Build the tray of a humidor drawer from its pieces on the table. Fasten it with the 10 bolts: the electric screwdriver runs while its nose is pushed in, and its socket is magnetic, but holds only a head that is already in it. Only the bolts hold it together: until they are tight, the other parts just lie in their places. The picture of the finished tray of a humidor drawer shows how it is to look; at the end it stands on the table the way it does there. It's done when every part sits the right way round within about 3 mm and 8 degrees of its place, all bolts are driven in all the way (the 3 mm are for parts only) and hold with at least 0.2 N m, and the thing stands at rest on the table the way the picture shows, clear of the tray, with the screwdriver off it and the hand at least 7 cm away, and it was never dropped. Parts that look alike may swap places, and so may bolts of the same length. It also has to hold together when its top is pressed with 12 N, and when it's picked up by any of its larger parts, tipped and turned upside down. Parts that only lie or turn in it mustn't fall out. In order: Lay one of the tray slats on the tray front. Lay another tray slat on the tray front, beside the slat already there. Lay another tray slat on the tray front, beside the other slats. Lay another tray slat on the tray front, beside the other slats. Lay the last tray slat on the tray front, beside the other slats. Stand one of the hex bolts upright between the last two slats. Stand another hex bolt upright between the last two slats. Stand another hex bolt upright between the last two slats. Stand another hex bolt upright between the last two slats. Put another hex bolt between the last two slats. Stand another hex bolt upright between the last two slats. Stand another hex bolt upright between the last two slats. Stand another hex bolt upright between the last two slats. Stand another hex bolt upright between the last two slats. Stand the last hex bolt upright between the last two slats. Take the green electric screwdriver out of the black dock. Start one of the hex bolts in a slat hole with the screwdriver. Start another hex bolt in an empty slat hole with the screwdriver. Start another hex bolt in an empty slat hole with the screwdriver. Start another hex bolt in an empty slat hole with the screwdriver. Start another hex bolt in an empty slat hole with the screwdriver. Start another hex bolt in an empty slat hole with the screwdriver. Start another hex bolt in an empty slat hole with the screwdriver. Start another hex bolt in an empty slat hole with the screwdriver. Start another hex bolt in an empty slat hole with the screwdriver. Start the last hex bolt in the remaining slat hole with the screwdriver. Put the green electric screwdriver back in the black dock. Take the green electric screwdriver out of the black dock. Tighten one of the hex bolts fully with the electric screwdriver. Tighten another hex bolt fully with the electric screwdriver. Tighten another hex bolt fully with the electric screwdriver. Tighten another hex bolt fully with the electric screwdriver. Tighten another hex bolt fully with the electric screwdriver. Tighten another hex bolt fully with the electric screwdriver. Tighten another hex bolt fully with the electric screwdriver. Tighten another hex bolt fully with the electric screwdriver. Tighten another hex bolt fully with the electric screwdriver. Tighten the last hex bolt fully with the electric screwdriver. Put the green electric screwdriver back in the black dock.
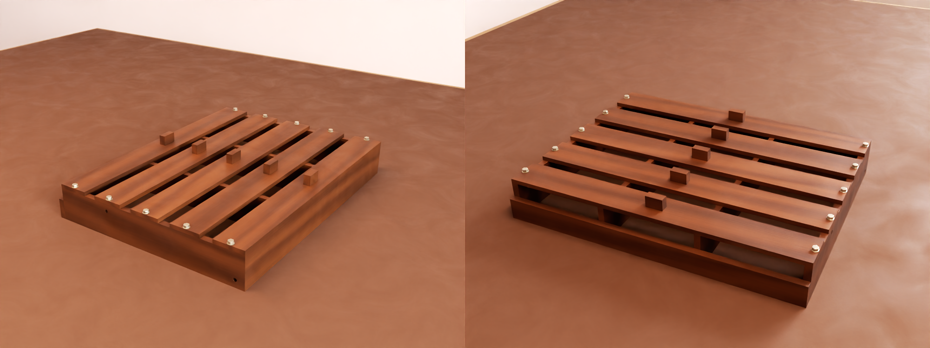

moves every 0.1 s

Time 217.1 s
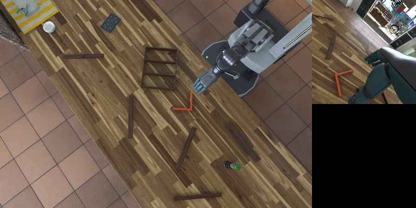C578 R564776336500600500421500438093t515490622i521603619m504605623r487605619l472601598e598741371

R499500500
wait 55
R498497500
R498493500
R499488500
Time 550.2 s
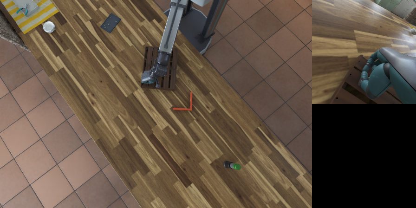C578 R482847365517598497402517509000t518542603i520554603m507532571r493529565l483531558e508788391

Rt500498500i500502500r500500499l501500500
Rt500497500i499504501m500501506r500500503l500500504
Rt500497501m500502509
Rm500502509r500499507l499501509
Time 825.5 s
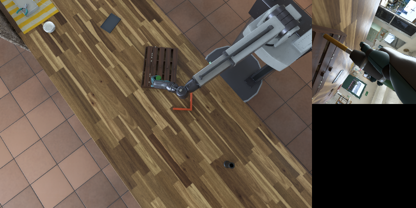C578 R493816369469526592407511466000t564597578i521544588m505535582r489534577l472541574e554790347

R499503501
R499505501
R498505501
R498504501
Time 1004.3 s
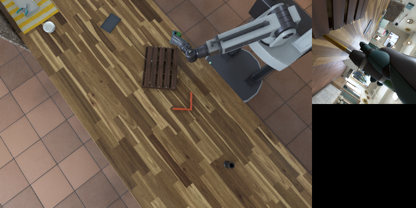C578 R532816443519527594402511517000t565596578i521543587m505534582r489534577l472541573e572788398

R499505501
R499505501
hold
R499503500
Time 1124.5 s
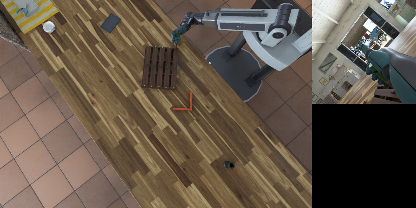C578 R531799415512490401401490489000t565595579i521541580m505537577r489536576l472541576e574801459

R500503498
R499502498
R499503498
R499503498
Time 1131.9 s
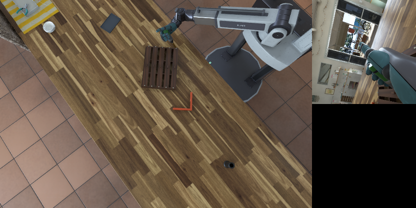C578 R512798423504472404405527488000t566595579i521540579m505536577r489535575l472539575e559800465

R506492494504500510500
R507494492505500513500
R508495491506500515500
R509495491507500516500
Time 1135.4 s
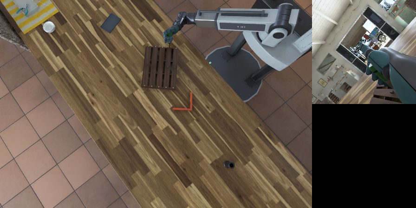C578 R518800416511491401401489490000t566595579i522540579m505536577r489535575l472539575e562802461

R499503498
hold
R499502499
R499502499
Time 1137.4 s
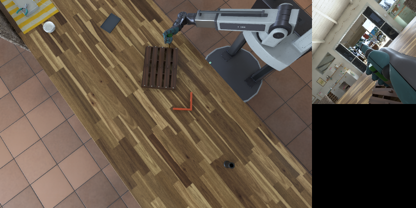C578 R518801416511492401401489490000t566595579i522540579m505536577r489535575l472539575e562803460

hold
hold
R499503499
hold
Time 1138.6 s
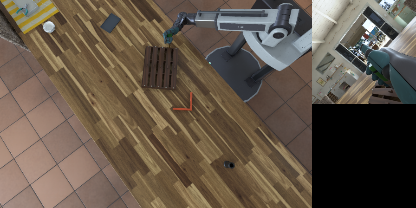C578 R518802416511492401401489490000t566595579i522540579m505536577r489535575l472539575e562803460

hold
R499502499
hold
hold
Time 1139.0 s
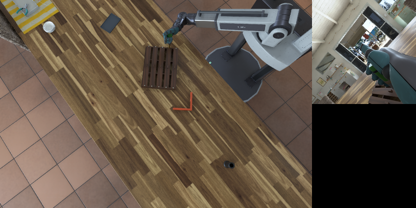C578 R518802416511492401401489490000t566595579i522540579m505536577r489535575l472540575e562803460

hold
R499502500
R499503500
Ri500499494m500500493
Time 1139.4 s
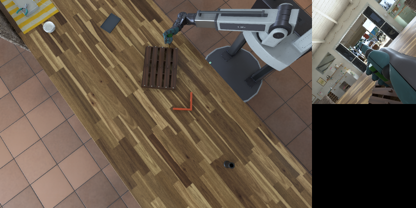C578 R519802416511492401401489489000t566595579i522540579m505536576r489535575l472539575e562803460

R498502499i500499494m500500493r500500494
hold
hold
hold
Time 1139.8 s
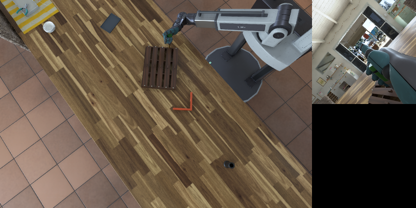C578 R518802416511492401401489490000t566595579i521540579m505536576r489535575l472539575e561803460

hold
hold
hold
hold
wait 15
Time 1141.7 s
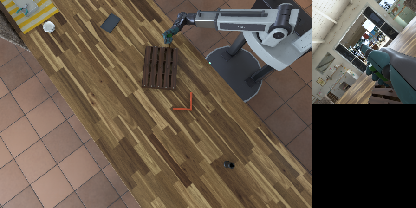C578 R518802416511492401401489490000t566595579i521540579m505536576r489535575l472539575e562803460

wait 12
R499501500
R500499501
R499498502
R498498502498500499500
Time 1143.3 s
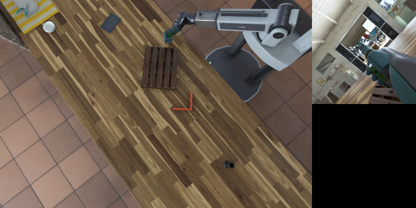C578 R518801416511492401401489490000t566595579i521540579m505536576r489535575l472540575e562803461

R494498503498500497500l500499497
R489498504497500494500
R484498505496500491500
R481499506496500488500
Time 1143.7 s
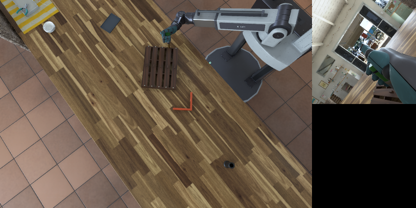C578 R514801418510486402401497490000t566595579i521540579m505536576r489535575l472539575e559803462

R479500507496500487500
R478501508495500486500
R478502507495500486500
R480503506495500487500
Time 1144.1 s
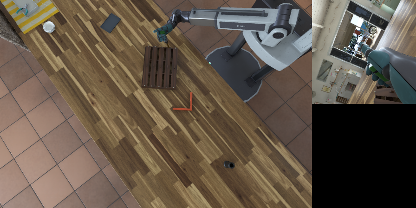C578 R505801422507477403402516489000t566595579i521540579m505536576r489535575l472539575e552803465

R483503505496501489500
R487502504497501491500
R492500502498500494500
R496496501
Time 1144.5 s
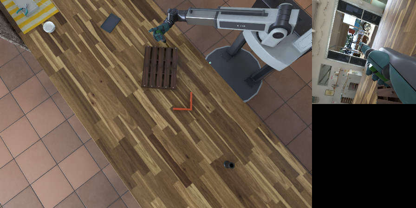C578 R499802424504471404405528488000t566595579i521540579m505536576r489535575l472539575e547803467

R498492499501501500500
R500490498502501502500
R502490496503500505500
R504491495504500508500
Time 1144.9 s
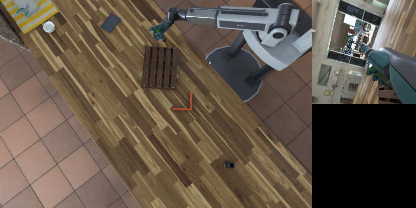C578 R499798424504473404404525489000t566595579i521540579m505536576r489535575l472539575e547800466

R507493493505500512500
R509494491506500514500
R510495490506500516500
R510496491506500516500
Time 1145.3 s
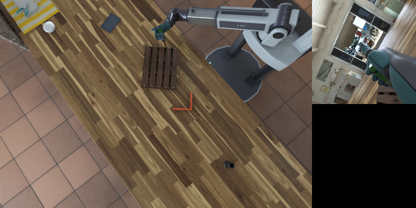C578 R503796421508481402401506490000t566595579i521540579m505536576r489535575l472539575e549799464

R509498492506500514500
R507499492506500512500
R505503494504499509500
R503508497
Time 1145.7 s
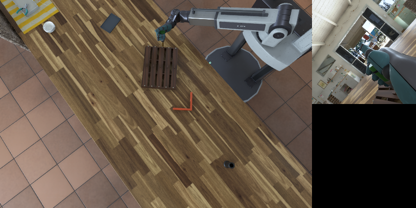C578 R507796418511490401401489490000t566595579i521540579m505536576r489535575l472539575e550800462

R500509498
hold
R500501499501500500500
hold
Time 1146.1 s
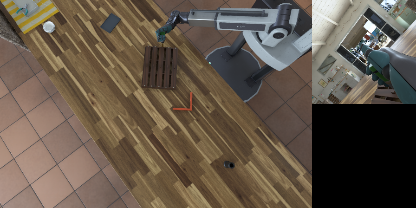C578 R507799418512490401401488490000t566595579i521540579m505536576r489535575l472539575e550802462

hold
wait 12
R498499499
R495499499
R495499498
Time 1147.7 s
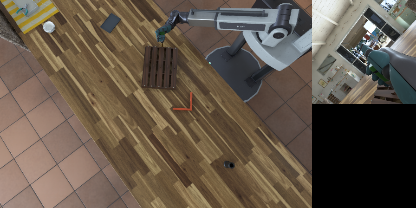C578 R506799418512490401401488490000t566595579i521540579m505536576r489535575l472539575e550802462

hold
R499499499
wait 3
R500500499
R500501499
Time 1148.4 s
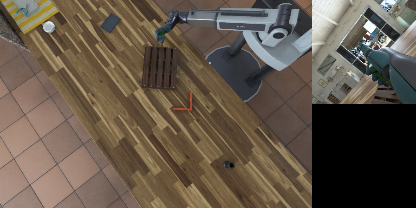C578 R505799418512490401401488490000t566595579i521540579m505536576r489535575l472539575e549802462

R500502499
R500503499
R499503499
R499503499
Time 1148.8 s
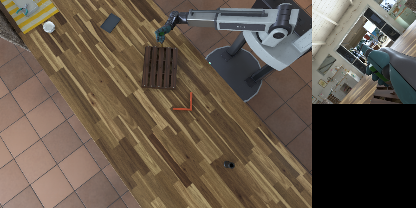C578 R505800418512490401401488490000t566595579i521540579m505536576r489535575l472539575e549803462

R499503498
R499503498
R499503498
hold
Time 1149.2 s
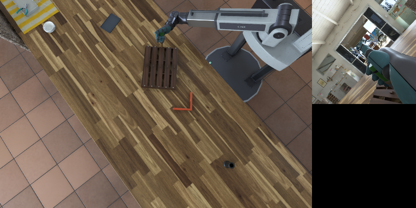C578 R505800417512491401401488489000t566595579i521540579m505536576r489535575l472539575e549803462

R499502498
hold
R499503499
hold
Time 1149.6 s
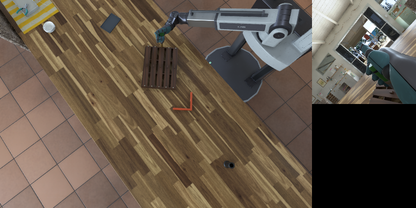C578 R505801417512492401401488489000t566595579i521540579m505536576r489535575l472539575e549803462

hold
hold
hold
hold
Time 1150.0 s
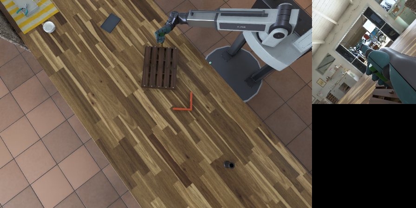C578 R505801417511492401401488490000t566595579i521540579m505536576r489535575l472539575e549803462

R499502499
hold
R499503499
hold
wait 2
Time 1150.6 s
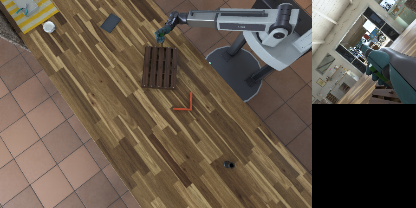C578 R505801417511492401401488490000t566595579i521540579m505536576r489535575l472539575e549804462

hold
hold
hold
R500503499
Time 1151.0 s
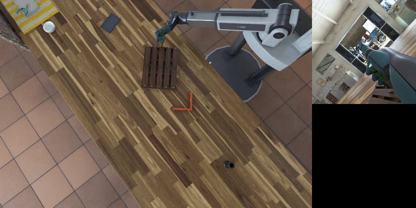C578 R505801417511492401401488490000t566595579i521540579m505536576r489535575l472539575e549804462

hold
R499502499
hold
R499502499
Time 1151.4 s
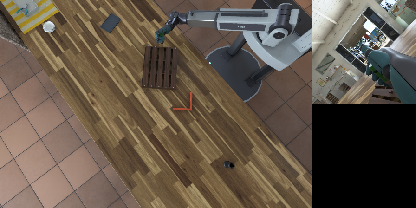C578 R505801417511492401401488490000t566595579i521540579m505536576r489535575l472539575e549804462

hold
R499503499
hold
hold
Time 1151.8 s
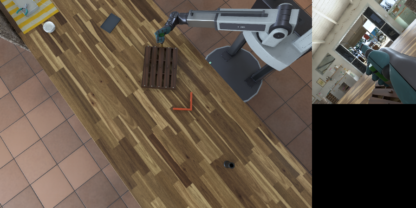C578 R505802417511492401401488490000t566595579i521540579m505536576r489535575l472539575e549804462

hold
hold
hold
hold
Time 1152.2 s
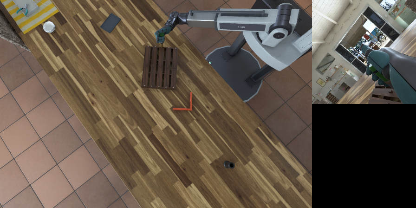C578 R505802417512492401401488489000t566595579i521539579m505535576r489534575l472539574e549804462

R499503499i500499493m500500493r500500494
Rm500500492
hold
hold
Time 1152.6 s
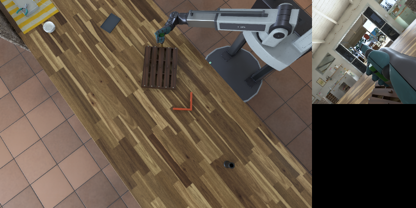C578 R505802417512492401401488489000t566595579i521539579m505535576r489534575l472539574e549804462

hold
hold
hold
hold
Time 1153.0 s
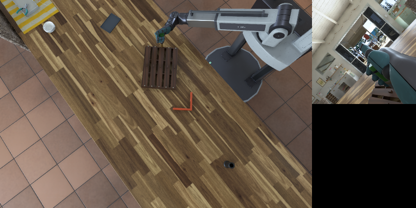C578 R505802417511492401401488489000t566595579i521539579m505535576r489534575l472539574e549804462

hold
R499503499
hold
hold
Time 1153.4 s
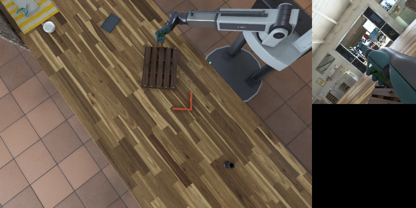C578 R505802417511492401401488489000t566595579i521539579m505535576r489534575l472539574e549804462

hold
hold
hold
hold
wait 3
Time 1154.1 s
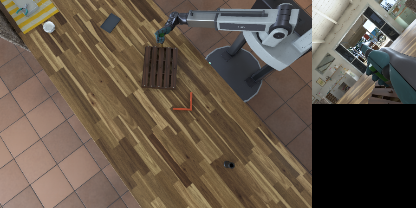C578 R505802417511492401401488489000t566595579i521539579m505535576r489534575l472539574e549804462

R500500500
R500498501
R499497501
R498497501
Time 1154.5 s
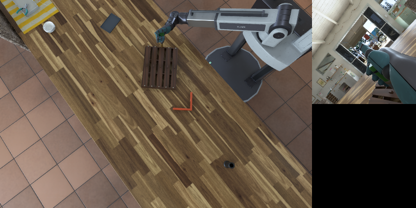C578 R505801418512492401401488489000t566595579i521539578m505535576r489534575l472539574e549804462

R495497502498500497500
R491497503497500494500
R486498505496500491500
R481499506496500489500
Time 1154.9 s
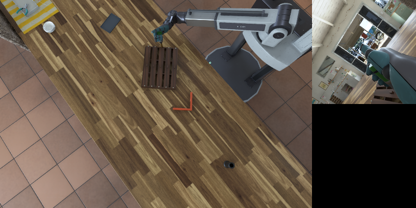C578 R501800420510485402401498490000t566595579i521539578m505535576r489534574l472539574e546804464

R478500507495500487500
R477500508495500486500
R478501507495501486500
R480502506495501486500
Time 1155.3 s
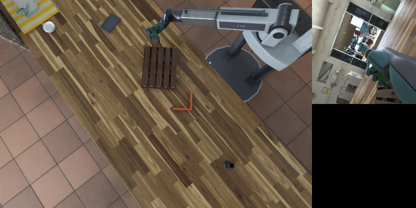C578 R491801424507475403402516489000t566595579i521539578m505535576r489534574l472539574e539804466

R484503505496500488500
R487503503497500491500
R492499501498501494500
R496495500
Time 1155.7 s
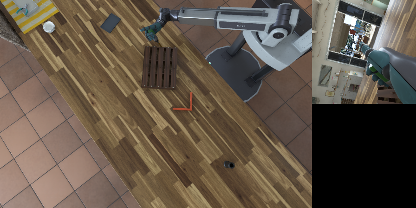C578 R486801425504470405404526488000t566595579i521539578m505535576r489534574l472539574e535804468

R498492499
R499490499502500501500
R502490497503500505500
R505491495504500509500
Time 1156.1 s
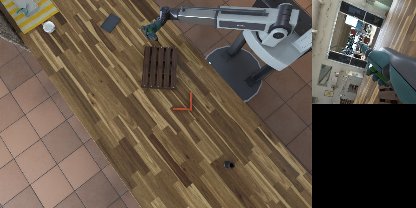C578 R487797425505473404403522489000t566595579i521539578m505535576r489534574l472539574e535801468

R507493492505500513500
R509494491506500515500
R510495490507500516500
R510496491507500516500
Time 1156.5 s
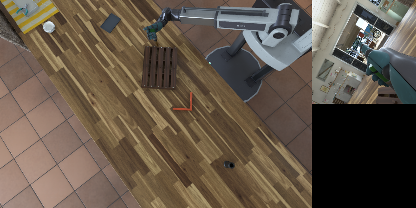C578 R491795421510483402400501490000t566595579i521539578m505535576r489534574l472539574e536800465

R508498492506500514500
R507501493505500512500
R504505495503500507500
R502509498501500503500
